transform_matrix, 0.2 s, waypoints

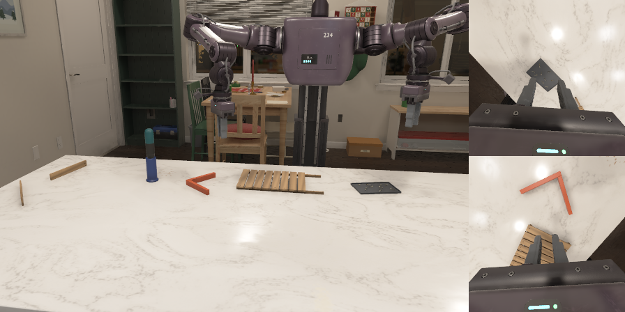R 451 -337 954, 0 1 -100, -84 -54 -1, 18. L 463 295 1022, 1 0 -100, 82 -57 1, 38. Base. Camera 1714 -89 1273, -94 -15 -30, -16 99 0
right matrix: 0.538 -0.843 0.004 0.451 -0.843 -0.538 0.008 -0.337 -0.005 -0.008 -1.000 0.954; gripper: 0.018
left matrix: 0.574 0.819 0.006 0.463 0.819 -0.574 -0.002 0.295 0.002 0.006 -1.000 1.022; gripper: 0.038
base: 0.000 0.000 0.000

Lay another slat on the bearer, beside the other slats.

right matrix: 0.384 -0.923 0.000 0.455 -0.923 -0.384 0.002 -0.389 -0.001 -0.001 -1.000 0.968
left matrix: 0.574 0.819 0.006 0.463 0.819 -0.574 -0.002 0.294 0.001 0.006 -1.000 1.021
